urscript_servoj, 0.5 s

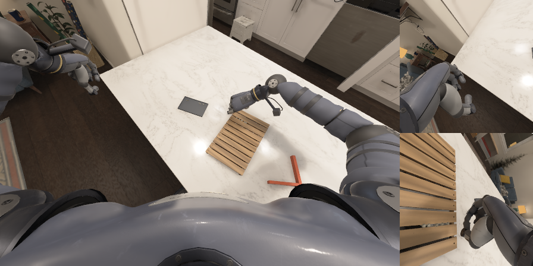R joints 50 50 -63 92 101 -60 -91, 523 -183 46, 33 12 -94, -33 94 0, 0, tips 18 41 105, 19 53 107, 6 45 63, -10 43 56, -22 42 51. L joints 45 67 -24 128 58 -98 53, 470 331 273, 0 0 -100, -98 -21 0, 18, tips 17 -24 106, 17 -70 108, 6 -44 74, -10 -40 66, -22 -39 59. Torso joints 665. Base. Camera 114 -2 597, 47 -1 -89, -2 -100 0
servoj([0.8748, 0.8776, -1.1029, 1.5985, 1.7545, -1.0439, -1.5870]) # right
rq_move(255) # right
set_thumb([0.018, 0.041, 0.105]) # right
set_index([0.019, 0.053, 0.107]) # right
set_middle([0.006, 0.045, 0.063]) # right
set_ring([-0.010, 0.043, 0.056]) # right
set_little([-0.022, 0.042, 0.051]) # right
servoj([0.7888, 1.1780, -0.4222, 2.2358, 1.0205, -1.7057, 0.9308]) # left
rq_move(208) # left
set_thumb([0.017, -0.024, 0.106]) # left
set_index([0.017, -0.070, 0.108]) # left
set_middle([0.006, -0.044, 0.074]) # left
set_ring([-0.010, -0.040, 0.066]) # left
set_little([-0.022, -0.039, 0.059]) # left
set_torso([0.665])
set_base([0.000, 0.000, 0.0000])

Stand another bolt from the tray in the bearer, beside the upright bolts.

servoj([0.7997, 1.0026, -1.0555, 1.5138, 2.0065, -1.3419, -2.3414]) # right
set_thumb([0.018, 0.045, 0.103]) # right
set_index([0.020, 0.049, 0.105]) # right
set_ring([-0.010, 0.042, 0.056]) # right
set_little([-0.021, 0.041, 0.051]) # right
servoj([0.7935, 1.1765, -0.4223, 2.2343, 1.0221, -1.7096, 0.9294]) # left
set_index([0.017, -0.069, 0.108]) # left
set_ring([-0.010, -0.040, 0.065]) # left
set_little([-0.021, -0.039, 0.059]) # left
set_torso([0.663])
